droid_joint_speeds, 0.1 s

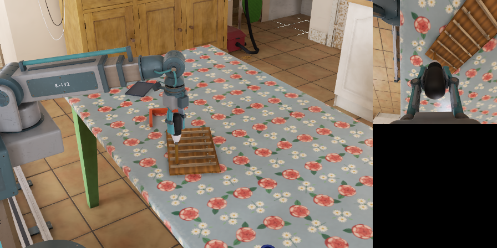R joints 32 97 34 34 1 -98 44, 495 -271 174, 0 1 -100, 97 25 0, 36. Torso joints 605. Base. Camera -124 -1386 914, 44 75 -50, 86 -52 -2

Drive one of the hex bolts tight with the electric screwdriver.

[0.00, 0.00, 0.000, 0.000, 0.00, 0.00, 0.00, 0.79, 0.000, 0.000, 0.000, 0.00]
